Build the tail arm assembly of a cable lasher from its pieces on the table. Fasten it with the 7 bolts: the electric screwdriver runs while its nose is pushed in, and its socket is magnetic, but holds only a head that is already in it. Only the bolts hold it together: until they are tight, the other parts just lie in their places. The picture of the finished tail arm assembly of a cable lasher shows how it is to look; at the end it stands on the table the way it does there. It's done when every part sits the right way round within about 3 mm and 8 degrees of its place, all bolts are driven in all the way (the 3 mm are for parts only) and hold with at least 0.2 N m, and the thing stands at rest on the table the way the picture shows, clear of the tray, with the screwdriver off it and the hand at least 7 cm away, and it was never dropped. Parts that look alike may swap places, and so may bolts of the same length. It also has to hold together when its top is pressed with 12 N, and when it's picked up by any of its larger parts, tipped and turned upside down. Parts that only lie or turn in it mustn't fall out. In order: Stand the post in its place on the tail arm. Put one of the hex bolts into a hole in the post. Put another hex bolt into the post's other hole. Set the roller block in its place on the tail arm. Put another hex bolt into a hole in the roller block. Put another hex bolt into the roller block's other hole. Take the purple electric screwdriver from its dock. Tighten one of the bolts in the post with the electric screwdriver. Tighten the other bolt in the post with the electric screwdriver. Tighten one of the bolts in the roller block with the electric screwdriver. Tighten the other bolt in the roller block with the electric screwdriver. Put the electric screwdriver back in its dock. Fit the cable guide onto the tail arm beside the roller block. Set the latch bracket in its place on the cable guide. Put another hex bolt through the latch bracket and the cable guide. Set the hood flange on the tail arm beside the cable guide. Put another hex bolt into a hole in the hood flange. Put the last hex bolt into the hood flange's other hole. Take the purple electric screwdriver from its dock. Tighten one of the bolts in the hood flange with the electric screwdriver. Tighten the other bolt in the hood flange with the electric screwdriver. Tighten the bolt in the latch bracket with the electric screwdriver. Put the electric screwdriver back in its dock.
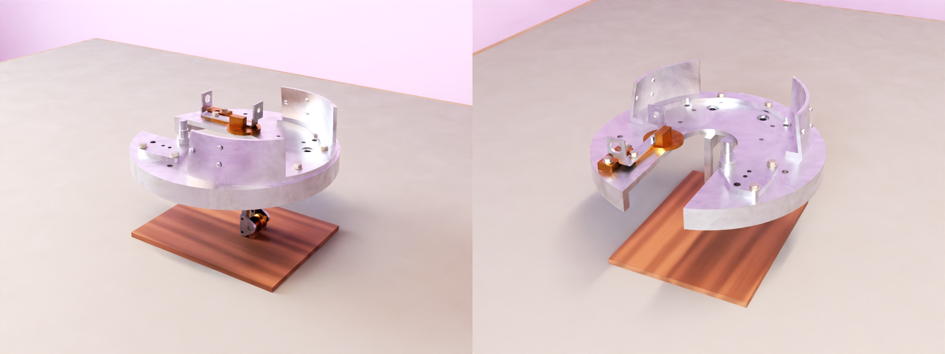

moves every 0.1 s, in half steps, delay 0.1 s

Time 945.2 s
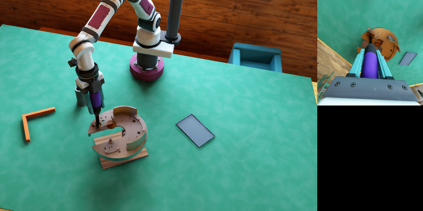C551 R461705412510599487576501565035

hold
hold
hold
hold
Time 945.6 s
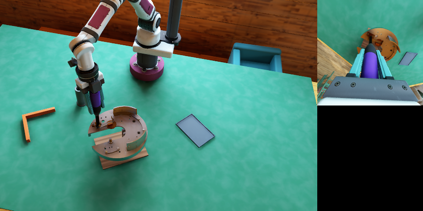C551 R461705412510599487576501565035

hold
hold
hold
R503512500
